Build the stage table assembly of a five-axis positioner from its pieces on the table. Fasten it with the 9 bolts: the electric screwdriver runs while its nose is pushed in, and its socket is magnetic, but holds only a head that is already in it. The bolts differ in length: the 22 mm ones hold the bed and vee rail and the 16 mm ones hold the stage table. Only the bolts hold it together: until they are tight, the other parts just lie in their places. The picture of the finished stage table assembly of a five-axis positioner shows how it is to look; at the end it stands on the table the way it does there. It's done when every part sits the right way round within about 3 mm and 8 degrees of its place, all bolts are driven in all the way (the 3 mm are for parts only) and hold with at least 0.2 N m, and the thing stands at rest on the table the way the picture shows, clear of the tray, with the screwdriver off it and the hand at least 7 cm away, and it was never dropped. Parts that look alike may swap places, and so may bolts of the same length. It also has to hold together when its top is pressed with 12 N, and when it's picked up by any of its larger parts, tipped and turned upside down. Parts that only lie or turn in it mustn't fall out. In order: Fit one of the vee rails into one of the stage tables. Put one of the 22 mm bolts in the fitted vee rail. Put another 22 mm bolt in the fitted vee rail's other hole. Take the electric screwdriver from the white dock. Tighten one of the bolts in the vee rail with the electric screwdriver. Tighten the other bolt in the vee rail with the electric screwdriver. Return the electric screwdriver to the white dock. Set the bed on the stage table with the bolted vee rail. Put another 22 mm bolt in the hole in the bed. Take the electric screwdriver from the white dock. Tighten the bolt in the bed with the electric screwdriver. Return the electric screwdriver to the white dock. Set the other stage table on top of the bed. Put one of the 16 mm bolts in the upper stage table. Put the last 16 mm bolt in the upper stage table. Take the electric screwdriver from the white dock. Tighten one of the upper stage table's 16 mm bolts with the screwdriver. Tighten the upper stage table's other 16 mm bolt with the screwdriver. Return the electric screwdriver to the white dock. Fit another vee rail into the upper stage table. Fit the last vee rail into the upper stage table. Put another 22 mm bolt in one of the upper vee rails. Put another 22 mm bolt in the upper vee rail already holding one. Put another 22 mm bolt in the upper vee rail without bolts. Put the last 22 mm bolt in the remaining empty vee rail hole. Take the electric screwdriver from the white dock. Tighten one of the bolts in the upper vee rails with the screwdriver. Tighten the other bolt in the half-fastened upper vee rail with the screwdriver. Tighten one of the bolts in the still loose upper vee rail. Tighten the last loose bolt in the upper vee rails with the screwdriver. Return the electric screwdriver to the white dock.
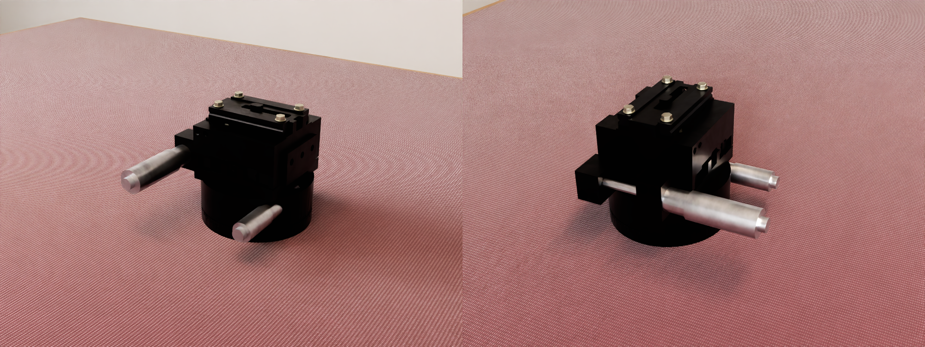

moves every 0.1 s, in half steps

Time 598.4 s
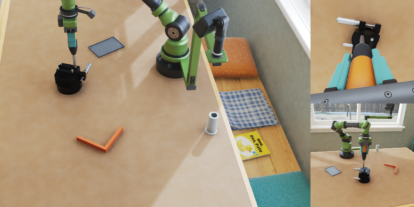C545 R430786618500600500513500401036e479742677

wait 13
R498504501
R498498501
R497486502
R494474502
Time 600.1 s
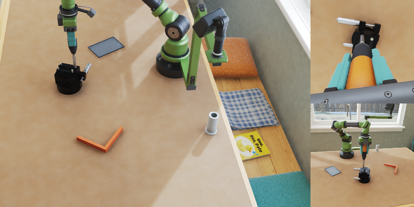C545 R430785618501600499513499401036e480742676

R481464503
R467462505
R451472509
R436484512
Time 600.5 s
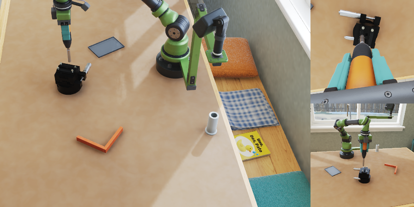C545 R425778619500600500513500401036e479740670

R440498511501500502500
R455508508
R473510506
R488508503
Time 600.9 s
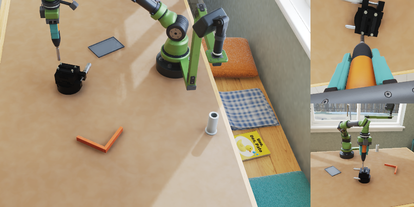C545 R413779622500600500513500401036e476743663

R497504499
hold
R500498500
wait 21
R502498499
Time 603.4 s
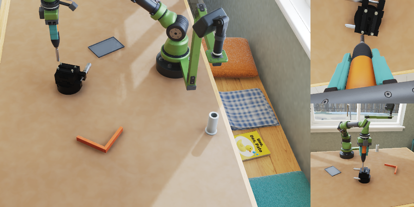C545 R412780622500600500513500401036e475743663

R504500499
R507502500e498504516
R510504501
R512506499
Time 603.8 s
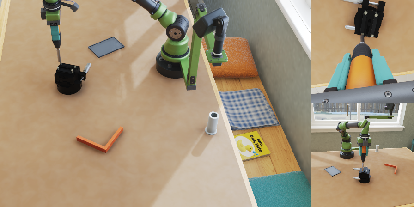C545 R414781621500600500513500401036e475744665

R509504499
R504502499
R502502499
R500504500
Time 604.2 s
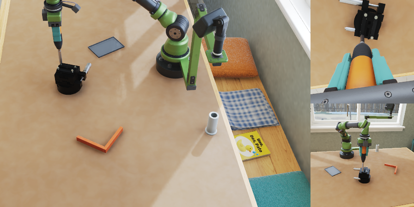C545 R415782621500600500513500401036e476744667

R500504500
R500504500
R500506500
R500510500
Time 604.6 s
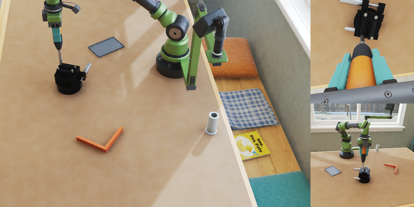C545 R415783621499600500513500401036e475744667

hold
R500508500
hold
hold
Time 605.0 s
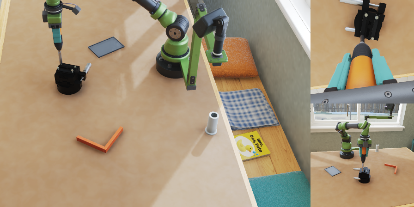C545 R415784621500600501513501401036e475744667

hold
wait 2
R498504501
R498506501
R498508501
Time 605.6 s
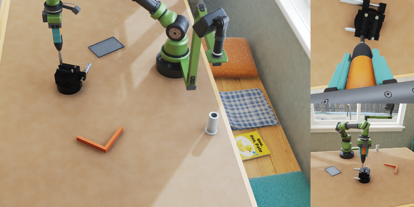C545 R415784621500600501513501401036e475744667

R500512500
R500512500
hold
hold
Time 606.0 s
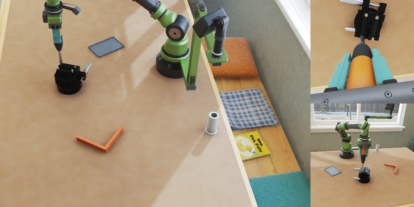C545 R415784622499600500513501401036e475745668

R500510500
hold
R498510501
hold
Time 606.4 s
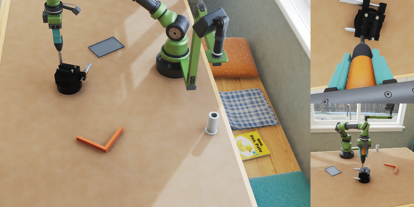C545 R415785622500600500513500401036e475745668

hold
hold
R500508500
hold
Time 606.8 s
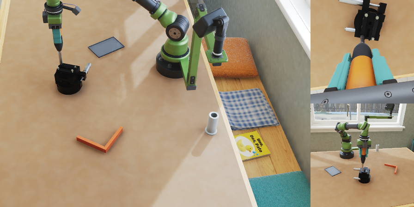C545 R415785622500600500513500401036e475745668

R500508500
hold
hold
hold
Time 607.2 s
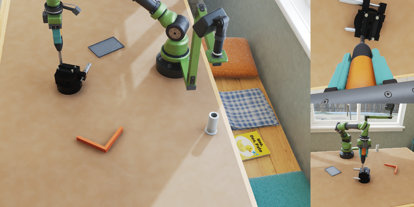C545 R415785622499600500513500401036e475745668

R500510500
hold
hold
hold
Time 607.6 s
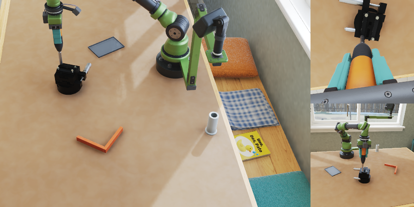C545 R415785622499600500513500401036e475745668

hold
R500510500
hold
hold
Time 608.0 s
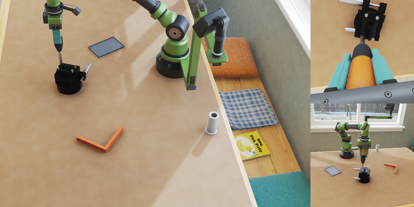C545 R415785622499600500513500401036e475745669

hold
hold
R500510500
hold
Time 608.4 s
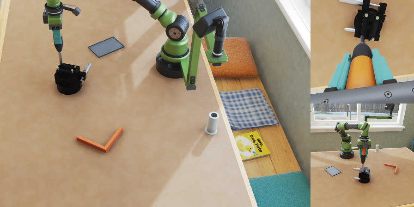C545 R415785622499600500513500401036e475745669

hold
hold
hold
hold
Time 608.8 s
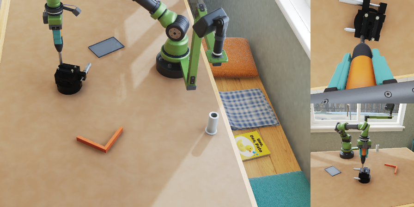C545 R415786622499600500513500401036e475745669

hold
hold
hold
R500510500
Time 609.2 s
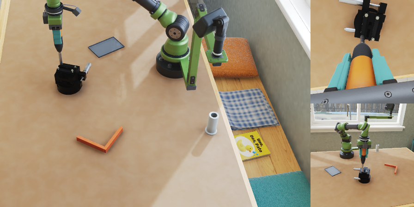C545 R415786622499600500513500401036e475745669

hold
hold
hold
hold
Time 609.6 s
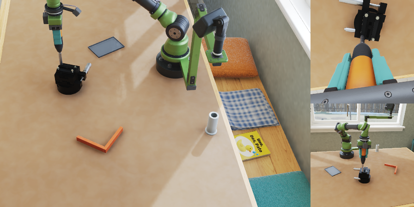C545 R415786622499600500513500401036e475745669

hold
hold
hold
hold
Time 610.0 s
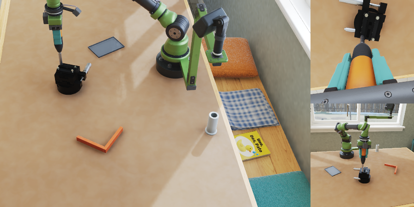C545 R415786622499600500513500401036e475745669

R500508500
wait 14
R500502500
R500496500
R498482497
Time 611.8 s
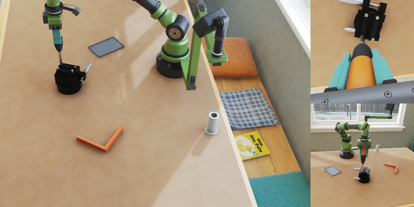C545 R415785622499600500513500401036e475745668

R497466492
R491458479
R484468470
R485484467
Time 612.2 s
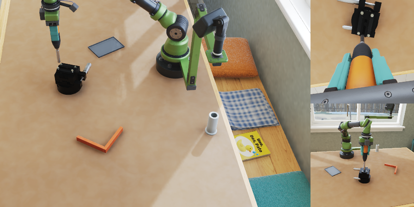C545 R413779618500600500513500401036e475744660

R486498471
R489506481
R494506492
R499504498
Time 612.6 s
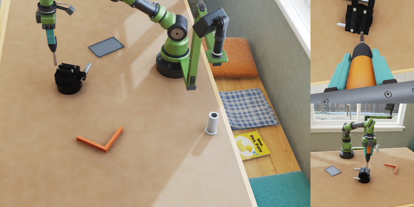C545 R411779613500600500513500401036e473745654

R500500500
hold
hold
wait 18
R503500501
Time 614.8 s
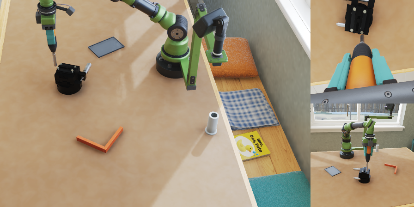C545 R411780613500600500513500401036e473746654

R504502499
R507504500
R510504501
R511504502
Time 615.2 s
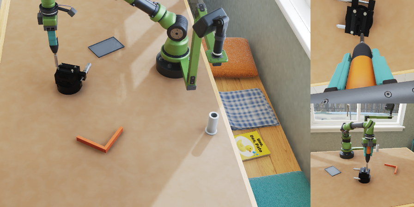C545 R412781613500600500513500401036e474745656

R508504502
R503504501
R500502500
R500504500
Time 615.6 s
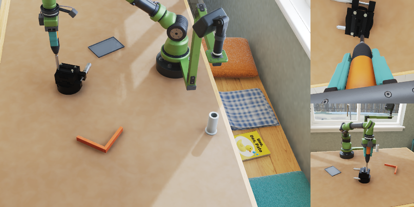C545 R413782614500600500513500401036e474745658

R500506500
R500506500
R500508500e494510509
R500510500
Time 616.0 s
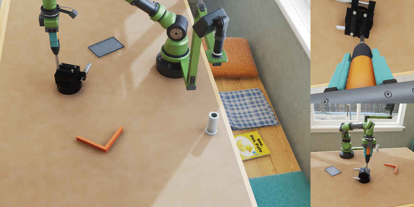C545 R413783613499600500513500401036e473746659

hold
R500506500
hold
hold
hold
